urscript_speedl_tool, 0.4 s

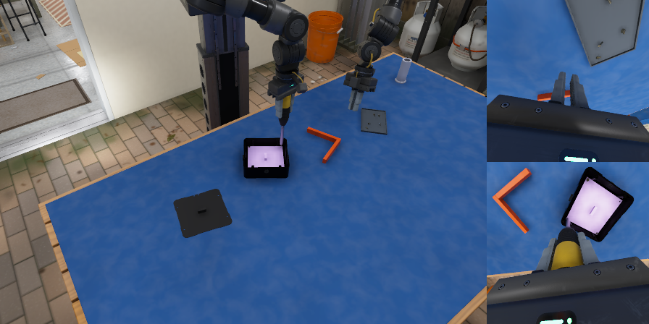R 119 692 945, 0 100 -1, -77 0 -63, 36. L 404 806 1118, -17 92 -36, 60 -19 -77, 10. Base. Camera 873, -1 70 72, 100 2 0

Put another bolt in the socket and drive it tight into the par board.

speedl(in_tool([0.000, 0.000, 0.000, 0.00, 0.00, 0.00]), a=5) # right
rq_move(255) # right
speedl(in_tool([0.117, 0.035, -0.015, 0.10, 0.44, -1.23]), a=5) # left
rq_move(231) # left
set_base([0.000, 0.000, 0.000])
